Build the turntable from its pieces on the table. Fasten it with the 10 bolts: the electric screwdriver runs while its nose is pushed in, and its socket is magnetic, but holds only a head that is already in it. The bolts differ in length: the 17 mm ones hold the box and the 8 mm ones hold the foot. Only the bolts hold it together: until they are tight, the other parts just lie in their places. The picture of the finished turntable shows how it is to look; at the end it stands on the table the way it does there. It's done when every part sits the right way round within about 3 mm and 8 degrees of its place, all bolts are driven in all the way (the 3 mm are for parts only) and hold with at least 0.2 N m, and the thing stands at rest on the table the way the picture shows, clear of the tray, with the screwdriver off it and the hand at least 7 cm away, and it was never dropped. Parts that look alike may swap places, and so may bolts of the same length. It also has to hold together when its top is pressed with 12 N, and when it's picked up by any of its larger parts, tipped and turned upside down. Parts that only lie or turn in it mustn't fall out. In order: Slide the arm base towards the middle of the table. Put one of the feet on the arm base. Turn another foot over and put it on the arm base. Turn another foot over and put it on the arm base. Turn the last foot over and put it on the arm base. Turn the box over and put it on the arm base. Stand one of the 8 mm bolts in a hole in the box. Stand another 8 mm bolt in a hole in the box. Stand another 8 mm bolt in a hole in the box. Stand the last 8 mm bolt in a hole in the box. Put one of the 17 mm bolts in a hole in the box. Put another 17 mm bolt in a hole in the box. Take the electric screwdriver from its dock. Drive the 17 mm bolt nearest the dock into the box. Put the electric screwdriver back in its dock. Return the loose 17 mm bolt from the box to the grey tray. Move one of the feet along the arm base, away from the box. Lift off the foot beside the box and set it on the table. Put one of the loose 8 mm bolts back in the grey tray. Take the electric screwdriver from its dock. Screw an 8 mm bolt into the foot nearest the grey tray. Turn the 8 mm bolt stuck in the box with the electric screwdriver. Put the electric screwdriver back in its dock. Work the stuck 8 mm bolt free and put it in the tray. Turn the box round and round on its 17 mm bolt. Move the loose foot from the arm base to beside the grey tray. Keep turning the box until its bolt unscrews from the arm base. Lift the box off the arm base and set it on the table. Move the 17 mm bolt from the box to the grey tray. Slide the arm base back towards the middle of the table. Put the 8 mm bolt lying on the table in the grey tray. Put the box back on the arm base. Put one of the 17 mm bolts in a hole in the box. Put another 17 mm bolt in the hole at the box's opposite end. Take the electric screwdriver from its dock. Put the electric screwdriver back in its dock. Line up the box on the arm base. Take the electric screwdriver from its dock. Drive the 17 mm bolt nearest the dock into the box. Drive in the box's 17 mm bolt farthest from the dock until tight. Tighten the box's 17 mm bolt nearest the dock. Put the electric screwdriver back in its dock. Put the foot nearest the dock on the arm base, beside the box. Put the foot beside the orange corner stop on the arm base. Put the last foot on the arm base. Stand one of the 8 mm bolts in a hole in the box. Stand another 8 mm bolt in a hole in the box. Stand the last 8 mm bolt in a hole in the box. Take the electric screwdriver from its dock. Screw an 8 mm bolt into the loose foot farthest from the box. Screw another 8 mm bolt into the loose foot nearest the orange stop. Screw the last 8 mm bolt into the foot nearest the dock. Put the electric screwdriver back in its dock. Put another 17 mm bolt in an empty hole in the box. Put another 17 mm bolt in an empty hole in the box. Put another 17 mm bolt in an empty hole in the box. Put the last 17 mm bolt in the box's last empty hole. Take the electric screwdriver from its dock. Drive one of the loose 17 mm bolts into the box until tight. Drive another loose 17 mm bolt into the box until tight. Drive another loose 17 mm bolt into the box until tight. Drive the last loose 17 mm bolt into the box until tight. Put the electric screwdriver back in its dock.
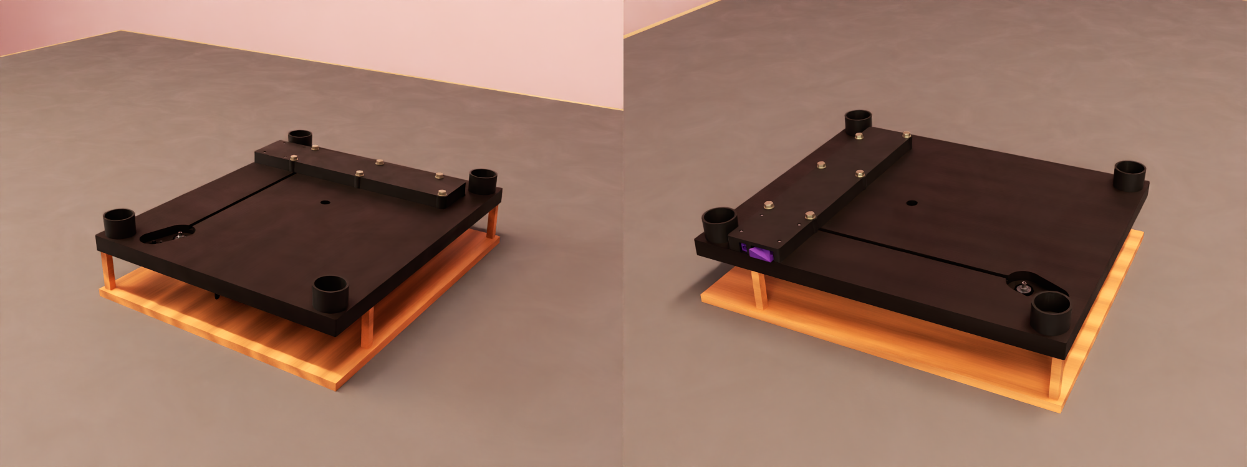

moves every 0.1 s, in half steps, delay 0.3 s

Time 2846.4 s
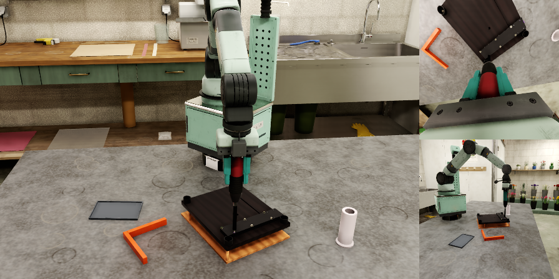C524 R522626467500600500600500507034e513526537

R500510500
hold
R498502501
R499498503
